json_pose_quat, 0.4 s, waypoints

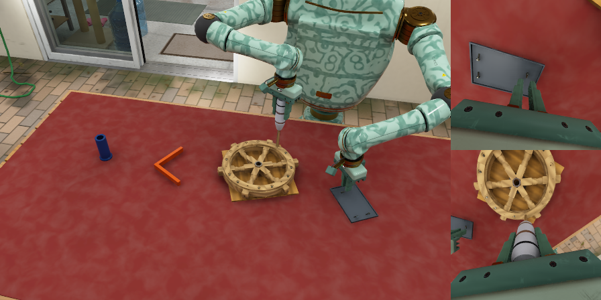R 395 -104 198, 1 0 -100, -34 -94 0, 37. L 486 166 38, -8 9 -99, -73 -68 0, 12. Base. Camera 1419 131 985, -67 -29 -68, -39 92 -1
{"right": {"position": [0.395, -0.104, 0.198], "rotation": [0.001, -0.985, 0.174, -0.004], "gripper": 0.037}, "left": {"position": [0.486, 0.166, 0.038], "rotation": [0.023, -0.915, 0.400, 0.054], "gripper": 0.012}, "base": [0.000, 0.000, 0.000]}

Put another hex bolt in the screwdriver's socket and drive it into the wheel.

{"right": {"position": [0.394, -0.105, 0.194], "gripper": 0.027}, "left": {"position": [0.487, 0.166, 0.025], "rotation": [0.020, -0.915, 0.400, 0.051]}}
